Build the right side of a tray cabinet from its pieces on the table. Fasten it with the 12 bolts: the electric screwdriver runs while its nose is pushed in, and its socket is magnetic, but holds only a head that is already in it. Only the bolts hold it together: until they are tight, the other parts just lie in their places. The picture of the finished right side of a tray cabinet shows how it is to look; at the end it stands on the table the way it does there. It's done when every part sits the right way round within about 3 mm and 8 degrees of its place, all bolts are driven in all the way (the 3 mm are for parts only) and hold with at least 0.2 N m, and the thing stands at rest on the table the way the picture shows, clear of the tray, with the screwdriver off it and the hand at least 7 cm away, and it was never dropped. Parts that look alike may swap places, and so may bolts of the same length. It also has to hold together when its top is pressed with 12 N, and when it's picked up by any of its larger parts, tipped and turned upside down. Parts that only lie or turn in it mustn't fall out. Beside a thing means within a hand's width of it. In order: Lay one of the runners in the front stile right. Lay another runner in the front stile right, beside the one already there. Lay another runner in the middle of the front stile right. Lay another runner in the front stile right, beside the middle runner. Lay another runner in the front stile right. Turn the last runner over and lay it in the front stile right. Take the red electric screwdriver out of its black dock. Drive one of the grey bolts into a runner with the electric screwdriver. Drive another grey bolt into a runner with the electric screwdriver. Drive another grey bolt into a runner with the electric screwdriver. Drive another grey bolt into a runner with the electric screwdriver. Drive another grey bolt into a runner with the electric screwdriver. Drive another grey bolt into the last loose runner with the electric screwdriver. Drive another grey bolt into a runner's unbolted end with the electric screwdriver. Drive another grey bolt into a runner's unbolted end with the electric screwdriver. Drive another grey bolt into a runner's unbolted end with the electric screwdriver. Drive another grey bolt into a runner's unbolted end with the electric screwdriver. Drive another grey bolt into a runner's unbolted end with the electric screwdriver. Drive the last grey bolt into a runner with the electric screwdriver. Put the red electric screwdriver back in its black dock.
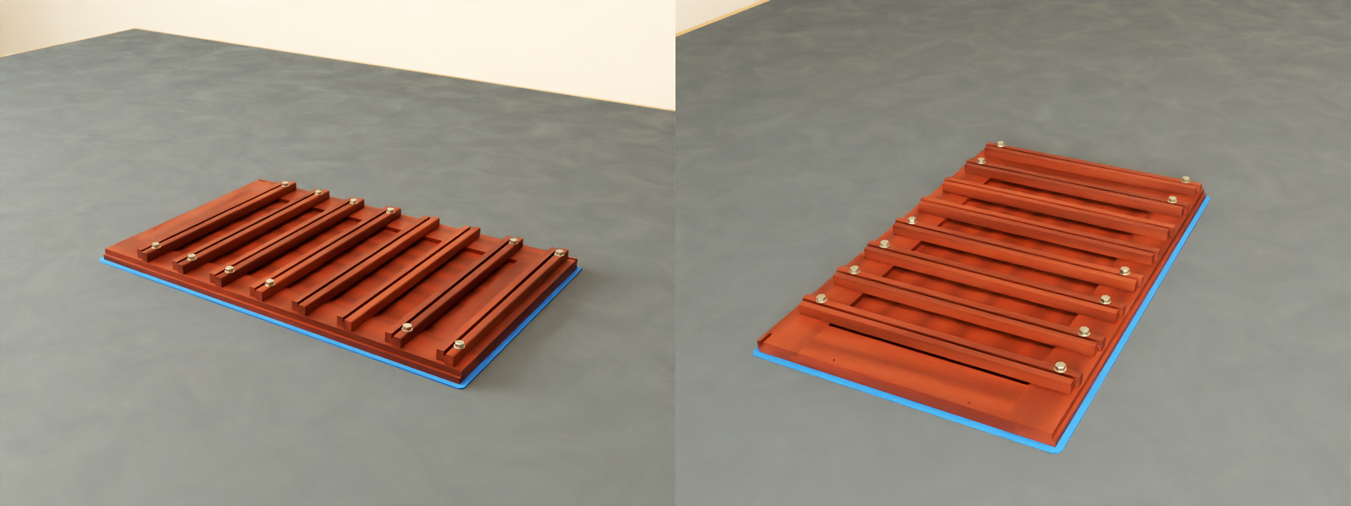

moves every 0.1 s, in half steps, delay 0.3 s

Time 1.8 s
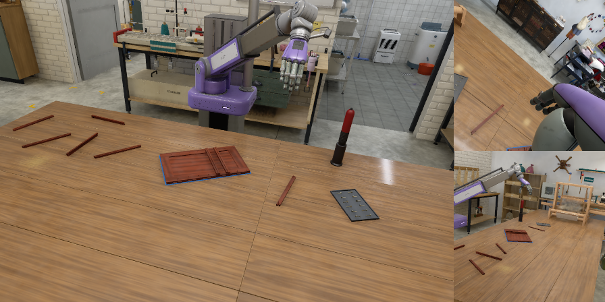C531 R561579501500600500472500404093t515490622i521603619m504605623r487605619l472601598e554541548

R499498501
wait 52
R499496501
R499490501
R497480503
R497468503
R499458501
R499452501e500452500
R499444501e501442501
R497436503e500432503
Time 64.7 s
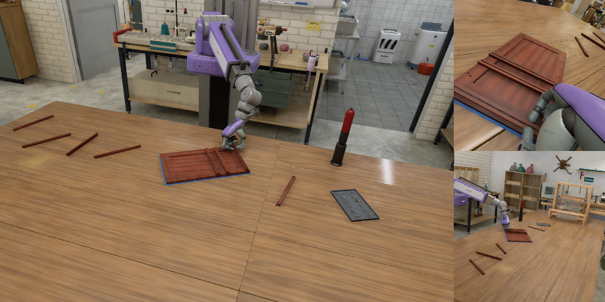C531 R517662525524594476405517473000t518534604i519559604m506534578r492530571l482531563e521602570

Ri499504501m500502506r499501505l500501506
Rt500501499m500502506r499501504
Ri499503501
Ri499503501l500501502
R500498500i499504501
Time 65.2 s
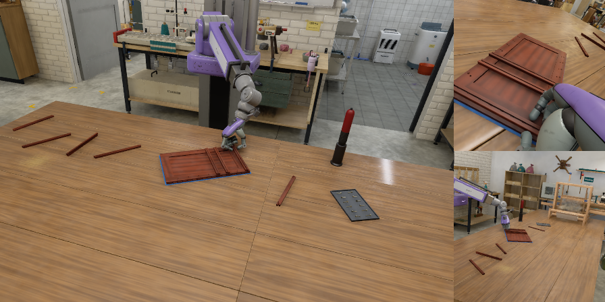C531 R517662525524594476405517473005t518529604i518564604m506535583r492531575l482532567e522602570

R500492500
R500484500l500500501
R502476493i500500501
R505470479i500498500
R511464462500498497500
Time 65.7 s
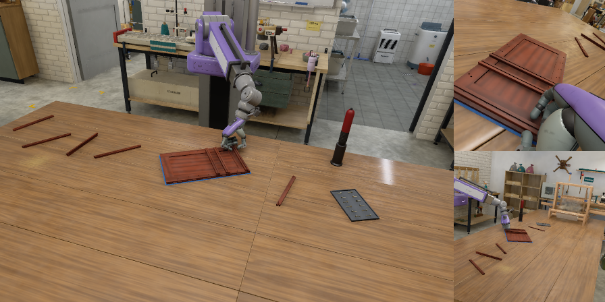C531 R517661525524594476405517473007t518530604i517568605m506536586r491532578l482532570e522601570

R514462451501498496500
R515464449501498496500
R514466456
R509474469500500497500
R503486486
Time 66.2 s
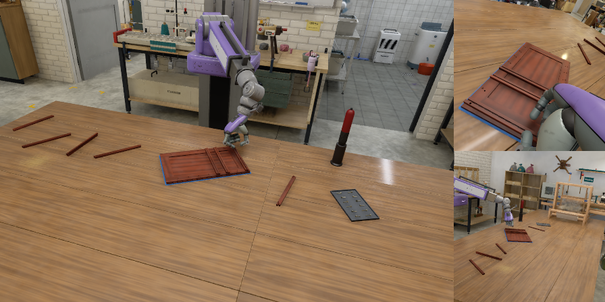C531 R520652515526594478406519472006t518530604i518566605m506536586r491532578l482532570e523594561

R500494497499500499500
hold
hold
R499500501
hold
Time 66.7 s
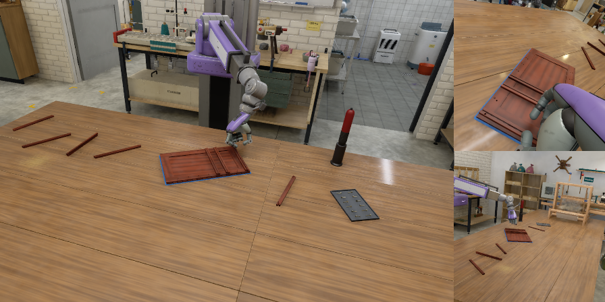C531 R521649511527594477406520472006t518530604i518566605m506536586r491532578l482532570e524592557

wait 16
R499500504
R495508515
R491516528499500501500
R488522539
R486526546499500504500
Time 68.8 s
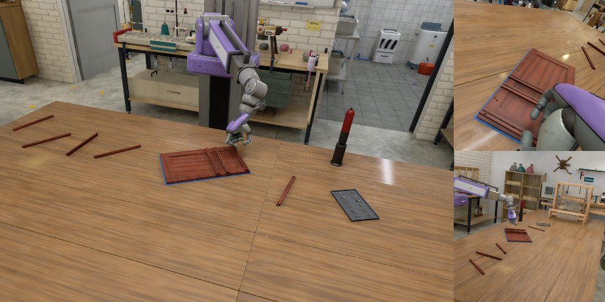C531 R521649512527594477406520472006t518530604i518566605m506536586r491532578l482532570e524592557

R484526549
R485528548500502503500
R490526532
R494526517
R497520503
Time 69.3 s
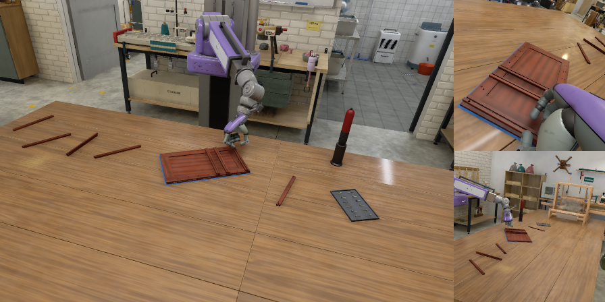C531 R518656522525594476406518472006t518530604i518566605m506536586r491532578l482532570e522598569

R497516500t499501500i500498499
R497510500t500504500i501495499
hold
R499500501t500504500i501495499
Ri501495499
